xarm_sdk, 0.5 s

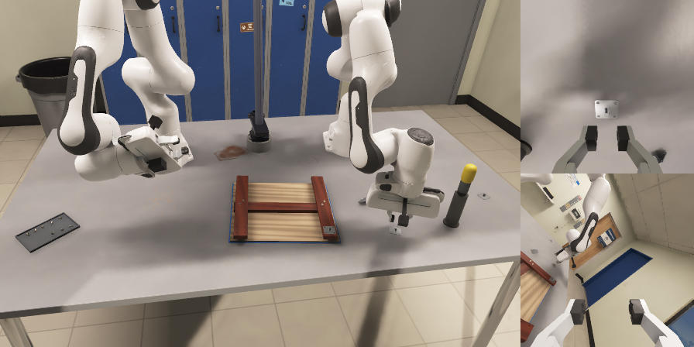R 472 -292 1050, 17 94 29, 49 -34 80, 49. L 562 332 807, 1 0 -100, -42 -91 0, 22. Camera 1417 -241 1576, -82 14 -55, 16 99 2
right.set_servo_cartesian([472.3, -291.7, 1050.2, 70.0, -31.4, -179.6])
right.set_gripper_position(519)
left.set_servo_cartesian([561.8, 331.7, 807.3, 180.0, -0.4, -24.8])
left.set_gripper_position(230)

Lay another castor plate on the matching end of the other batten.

right.set_servo_cartesian([472.3, -291.8, 1050.3, 70.0, -31.6, -179.6])
left.set_servo_cartesian([562.0, 331.8, 777.3, 179.8, -1.2, -24.9])
